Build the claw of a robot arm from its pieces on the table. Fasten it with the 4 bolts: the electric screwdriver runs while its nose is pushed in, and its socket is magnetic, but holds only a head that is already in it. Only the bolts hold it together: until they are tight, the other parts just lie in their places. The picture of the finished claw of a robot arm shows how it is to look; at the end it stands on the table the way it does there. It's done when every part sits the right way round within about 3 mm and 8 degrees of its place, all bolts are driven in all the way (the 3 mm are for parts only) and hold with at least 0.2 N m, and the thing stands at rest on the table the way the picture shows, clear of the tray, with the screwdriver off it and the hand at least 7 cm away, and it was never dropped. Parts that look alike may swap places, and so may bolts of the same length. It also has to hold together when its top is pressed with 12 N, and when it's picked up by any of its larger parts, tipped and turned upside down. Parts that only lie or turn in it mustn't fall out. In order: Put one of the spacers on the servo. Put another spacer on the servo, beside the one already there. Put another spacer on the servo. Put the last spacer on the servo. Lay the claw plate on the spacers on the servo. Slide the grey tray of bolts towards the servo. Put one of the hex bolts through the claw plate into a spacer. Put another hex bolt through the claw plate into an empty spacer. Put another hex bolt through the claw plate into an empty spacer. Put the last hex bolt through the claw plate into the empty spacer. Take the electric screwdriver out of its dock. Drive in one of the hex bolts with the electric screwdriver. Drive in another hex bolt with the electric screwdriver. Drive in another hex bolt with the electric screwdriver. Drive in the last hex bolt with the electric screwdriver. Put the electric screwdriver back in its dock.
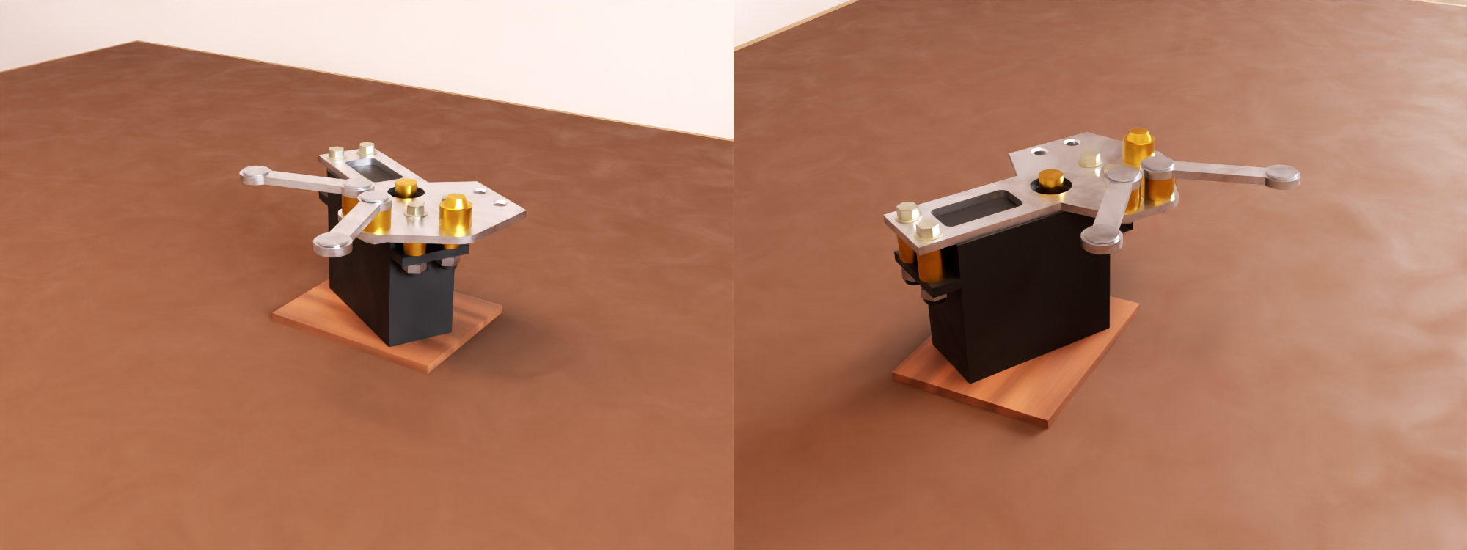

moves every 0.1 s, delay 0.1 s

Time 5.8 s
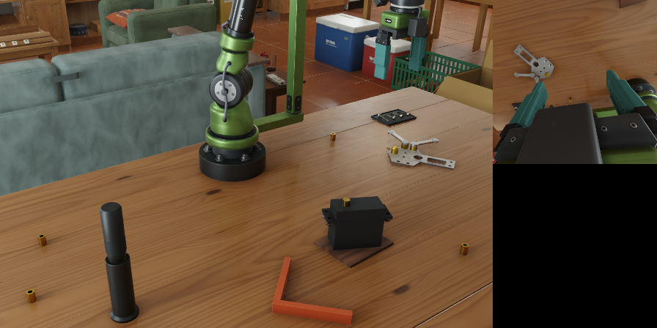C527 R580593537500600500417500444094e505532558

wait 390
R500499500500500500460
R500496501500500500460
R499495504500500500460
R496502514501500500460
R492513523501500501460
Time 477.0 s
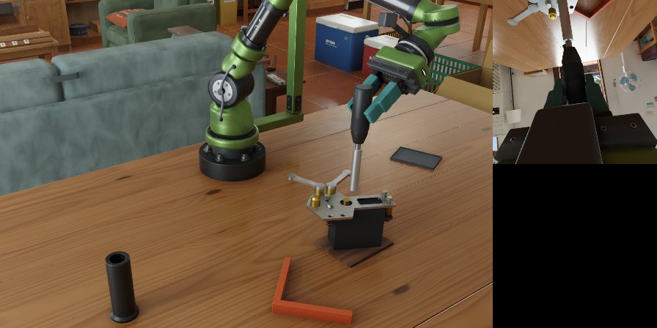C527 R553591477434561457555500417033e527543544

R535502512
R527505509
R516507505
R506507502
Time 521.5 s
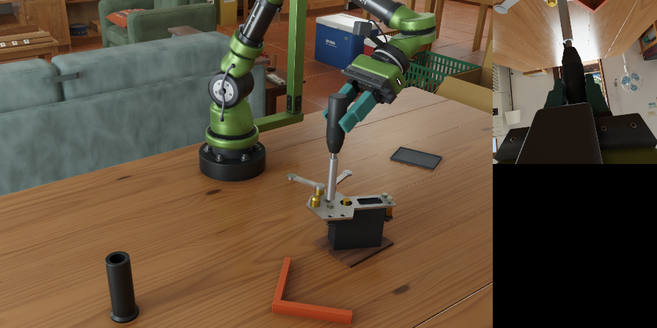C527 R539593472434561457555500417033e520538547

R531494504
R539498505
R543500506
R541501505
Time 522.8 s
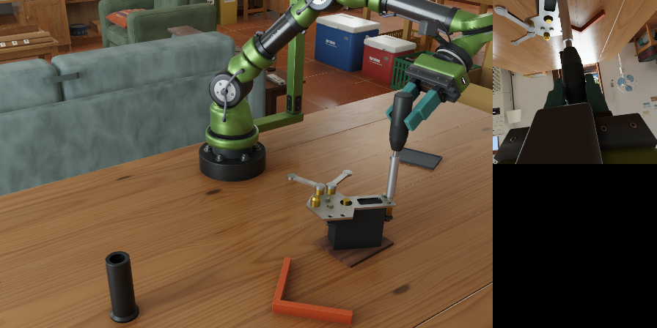C527 R566595475434561456555500417033e540552543

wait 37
R500500500
R500502500
R500505500
R500506500
R500506501
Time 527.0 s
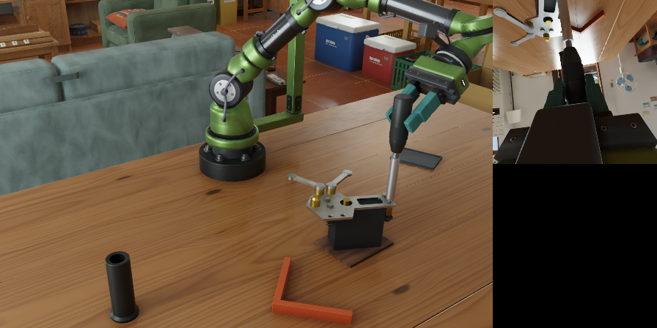C527 R566596475434561456555500417033e540552543

R500506501
hold
hold
hold
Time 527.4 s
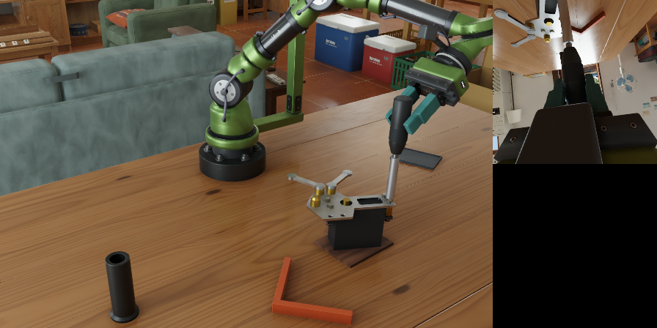C527 R566597476434561456555500417033e540552543

R500503499
R500503500
R500504500
hold
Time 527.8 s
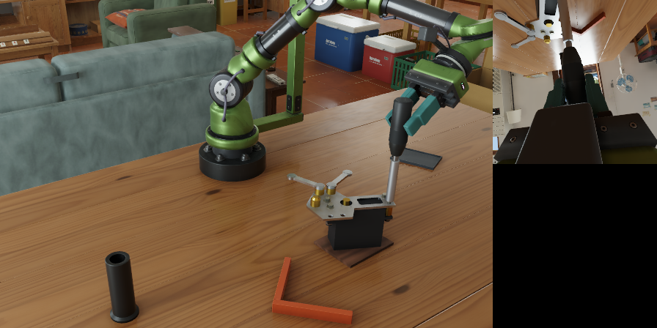C527 R566598475434561456555500417033e540552543

R500504500
hold
R500504500
R500504500
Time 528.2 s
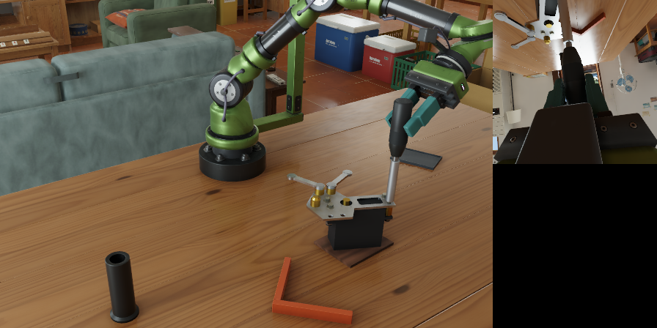C527 R566598475434561456555500417033e540552543

R499504501
R499504501
R500504500
R500504500
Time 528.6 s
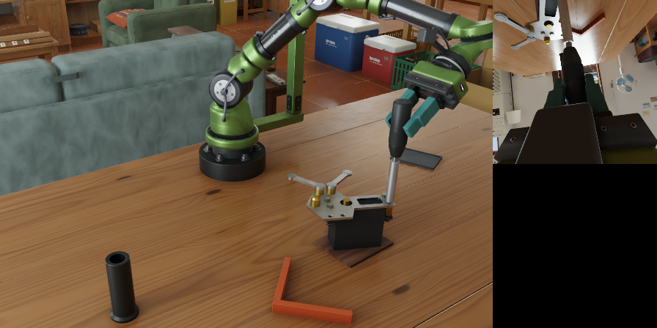C527 R566598475434561456555500417033e540552543

R500504500
hold
R500504500
hold
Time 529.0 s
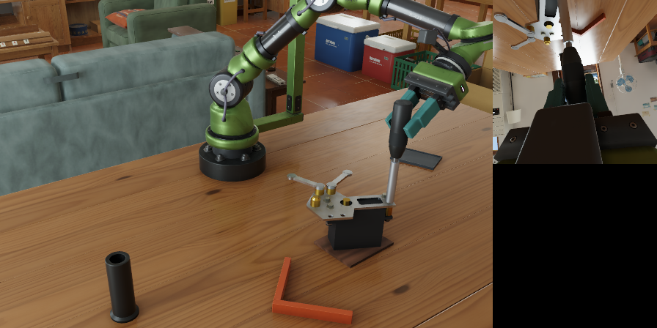C527 R566599475434561456555500417033e540553543

R499505500
hold
hold
hold
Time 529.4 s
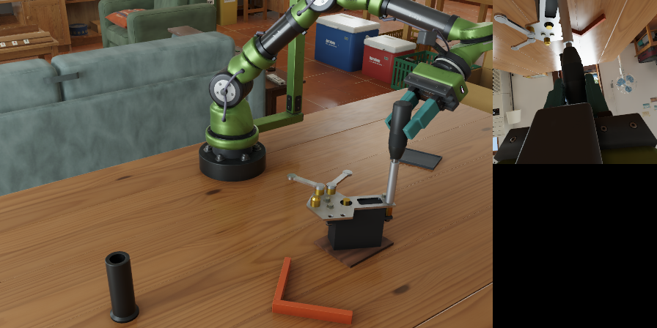C527 R566599475434561456555500417033e540552543

R500504501
hold
R500504500
R500505500
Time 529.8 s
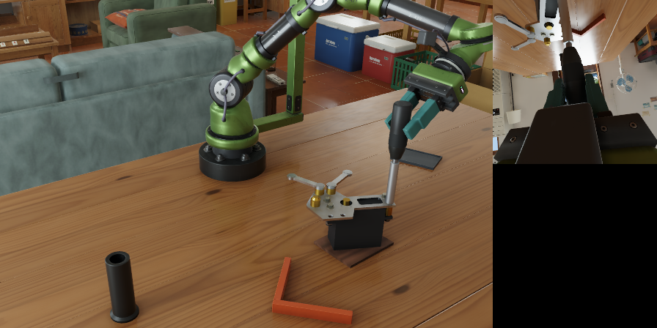C527 R566599475434561456555500417033e540552543

hold
hold
hold
hold
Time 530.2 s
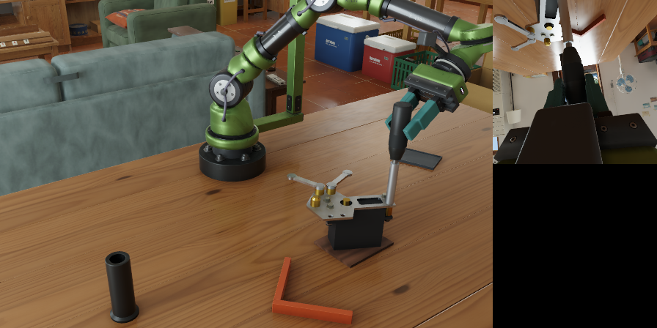C527 R566600475434561456556500417033e540553543

R499504501
R499505500
hold
hold
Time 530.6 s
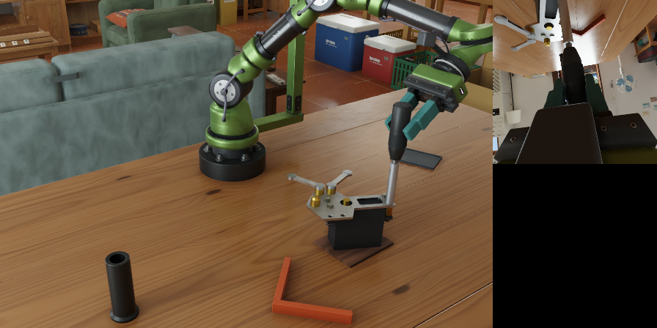C527 R566600475434561456555500417033e540552543

hold
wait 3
R500505500
hold
hold
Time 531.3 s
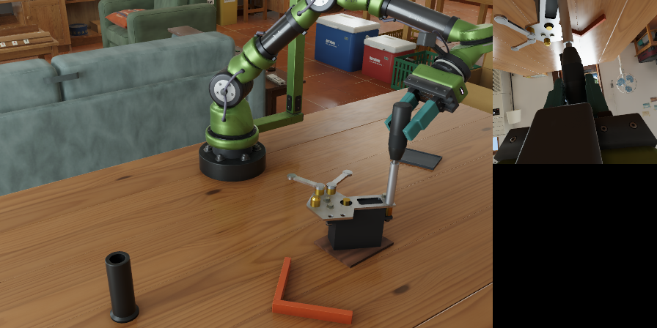C527 R566600475434561456555500417033e540553543

hold
hold
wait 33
R500503500
R500501500
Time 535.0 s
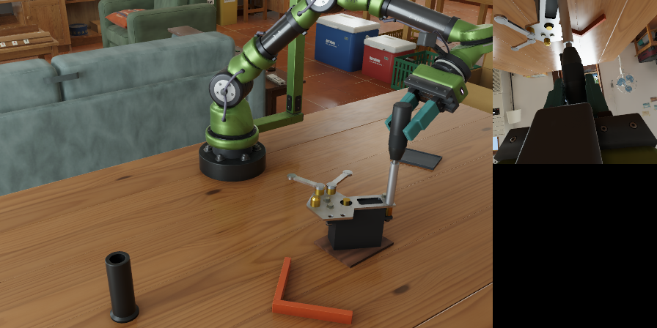C527 R566600475434561456555500417033e540553543

R500498500
R500495500
R500494500
R500492500
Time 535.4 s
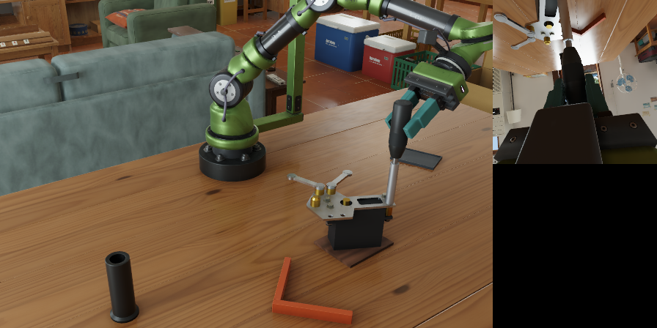C527 R566598475434561456555500417033e540552543

R500492500
hold
hold
hold
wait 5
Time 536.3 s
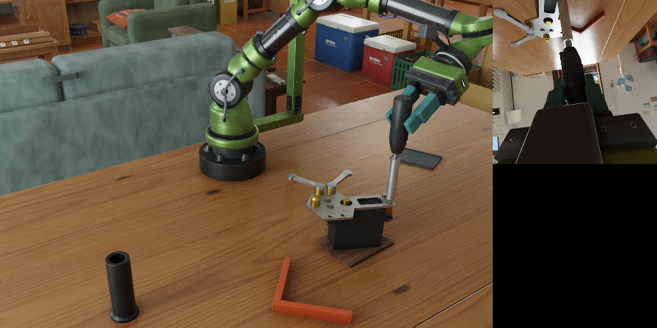C527 R566596475434561456555500417033e540552543

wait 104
R500497500
R498492500
R491489497
R479488491
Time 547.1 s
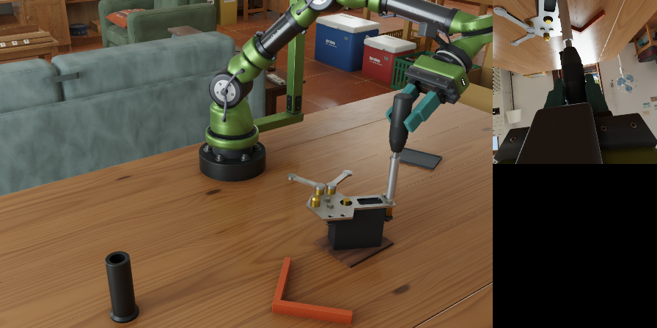C527 R565594475434561456555500417033e539551543

R467489486
R458491484
R453493482
R452495481
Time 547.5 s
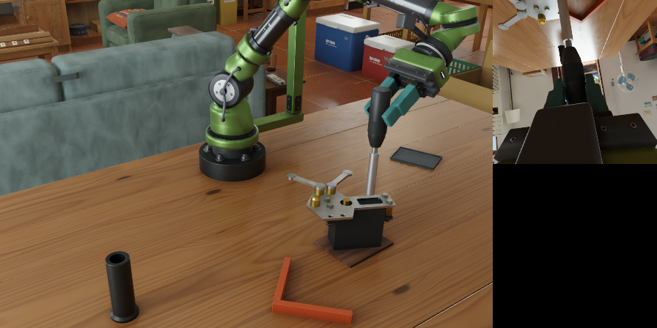C527 R547590468434561456555500417033e527543543

R452496481
R452497481
R452498481
R452498481
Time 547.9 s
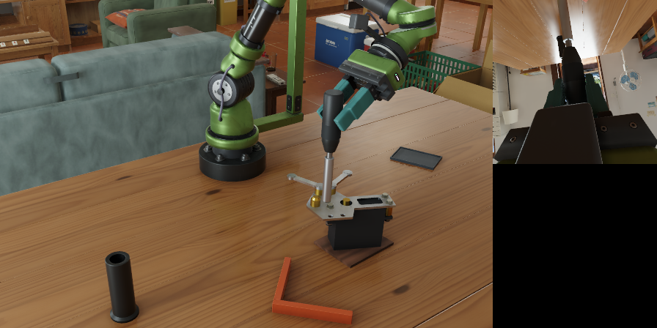C527 R526589459434561456555500417033e516538543

R452497481
R452497482
R452497482
R452498481
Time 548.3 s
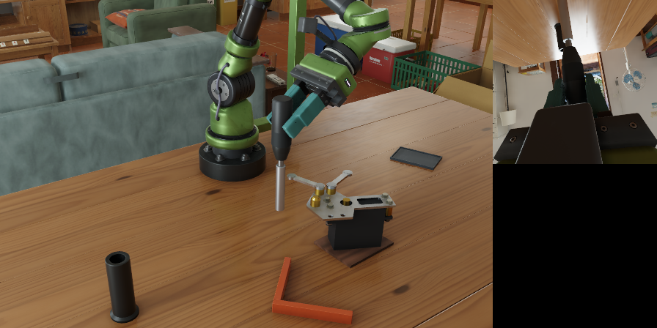C527 R507588451434561457555500417033e508535543

R452498481
R452497481499501501500
R453497481
R453498481
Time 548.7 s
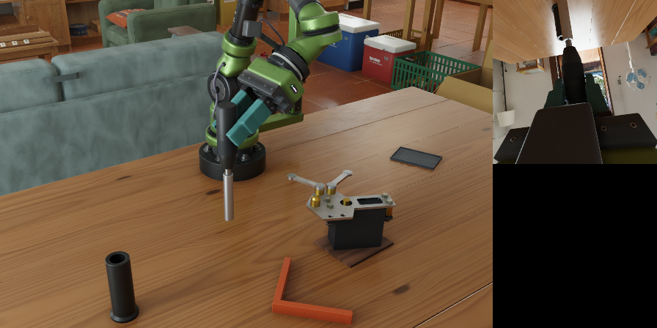C527 R485588443433561457554500416033e504535540

R454498481
R455499482
R456500483
R458501483
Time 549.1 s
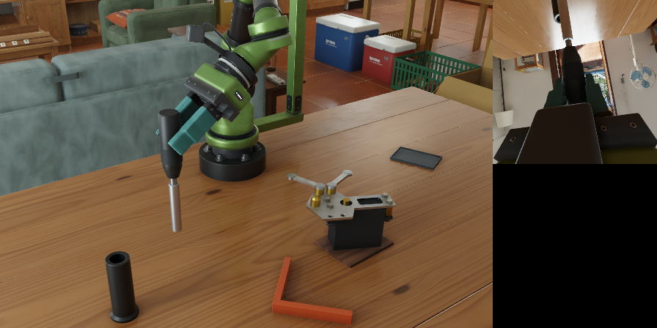C527 R465588434433561457554500416033e501537534

R462503484
R466506486
R476508490
R489509494
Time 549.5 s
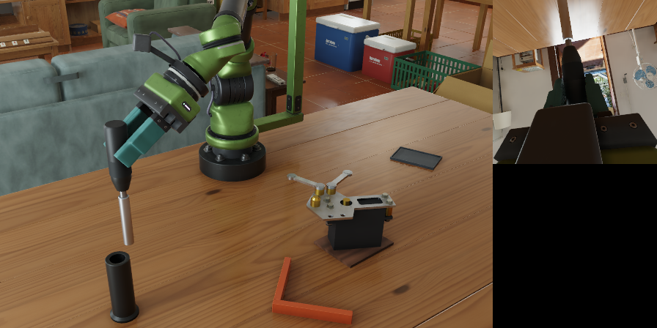C527 R448590428433561457554500416033e498539527

R498508498
R500504499
hold
hold
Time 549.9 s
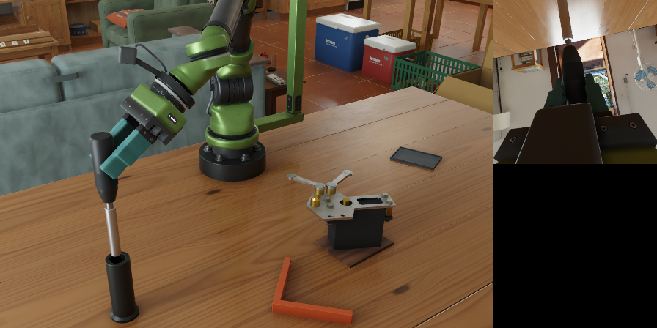C527 R447593427433560457554500416033e498540526

hold
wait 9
R501503501
R501507501
R501514501
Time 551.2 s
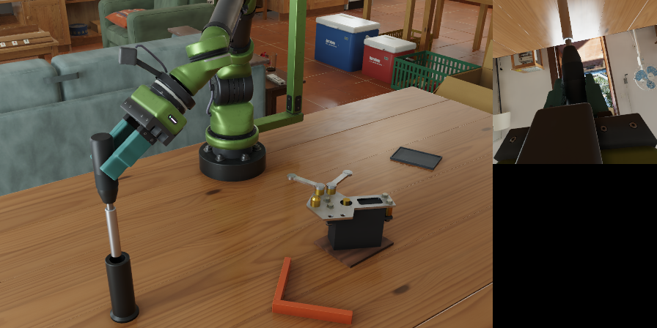C527 R447594427433561457554500416033e499540526

R500522501
R500528500
R500532500
R500533500
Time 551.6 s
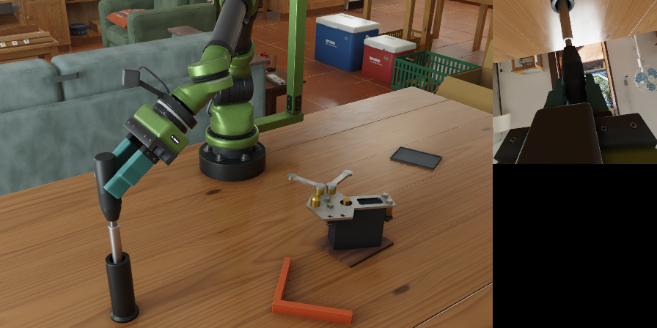C527 R447604427433560456554500416033e501542522

R500532501
R500527501
R500520500
R500513500
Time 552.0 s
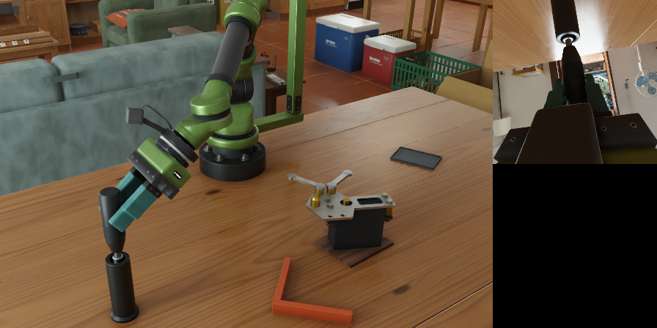C527 R447619427433561457554500416033e503546517

R501508500
R500506500
R500505500
hold
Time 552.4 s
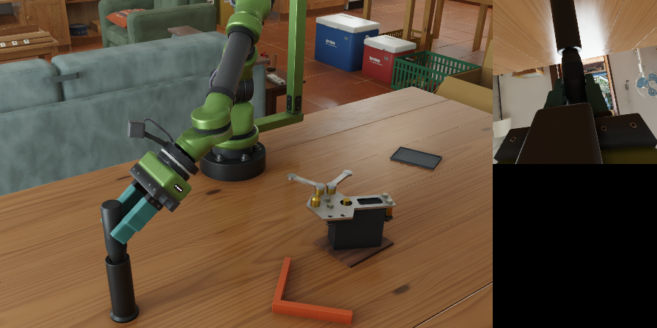C527 R447622427433560456554500416033e504547516

hold
R501500501
hold
R501501501501500499523
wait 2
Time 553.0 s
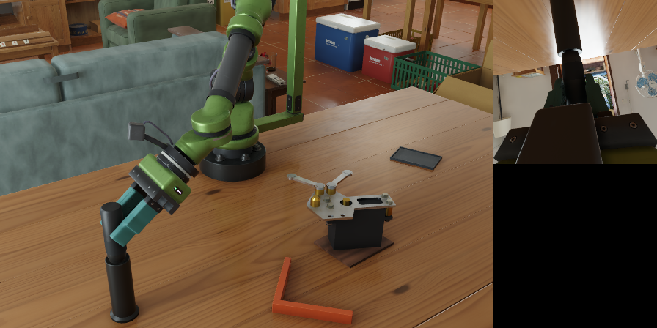C527 R447622427433560456554500416033e504547516

hold
R500500500500500500500
hold
hold
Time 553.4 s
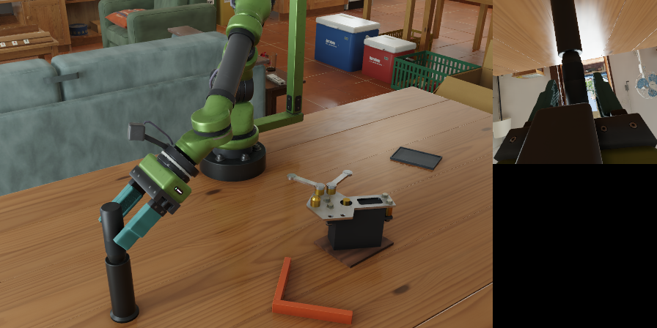C527 R447622427433561457555500416056e504547516

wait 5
R500497500
R500493501
R500486501
R499478500
R499469499
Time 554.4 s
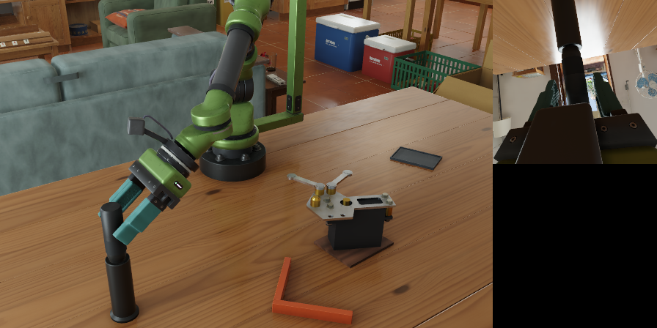C527 R447617427433561457555500416056e502545519

R500461499
R501462500
R500467500
R500476500
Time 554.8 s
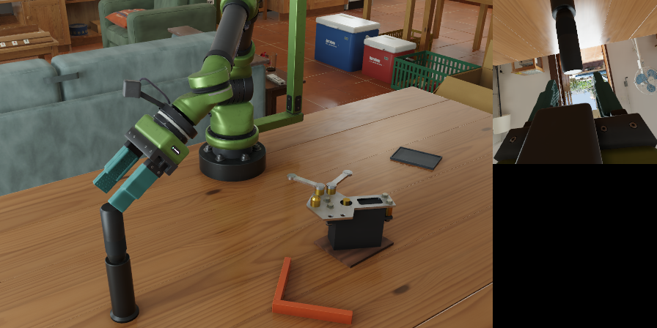C527 R447602427433561457555500416056e499541524

R500485500
R500492500
hold
hold
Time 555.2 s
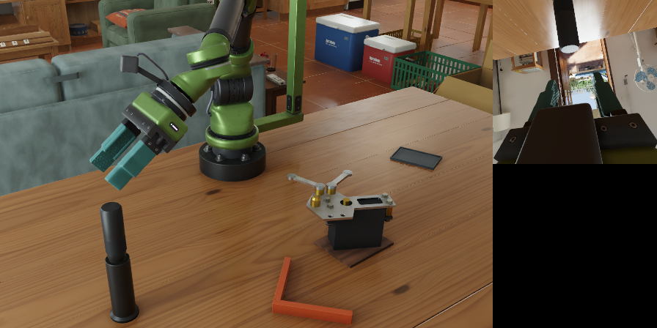C527 R447596427433561457555500416056e499540526

hold
hold
hold
hold
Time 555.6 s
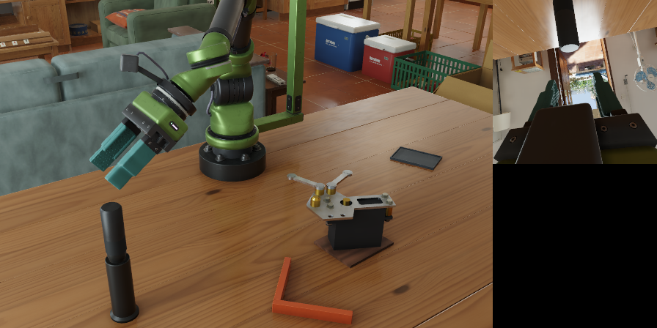C527 R447596427433561457555500416056e499540526

hold
hold
hold
hold
